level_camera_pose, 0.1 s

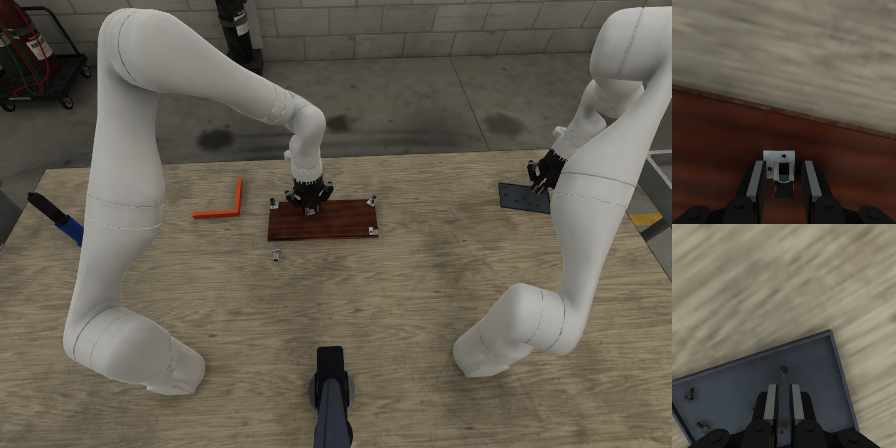R 604 769 635, 0 100 0, 88 0 -48, 8. L -71 768 563, 0 100 0, 96 0 27, 26. Camera 813, 0 84 55, 100 0 0
R651692409500600500588500452008 L482692391500600500596500527026

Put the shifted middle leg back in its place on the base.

R651692409500600500588500452009 L482692391500600500596500527000
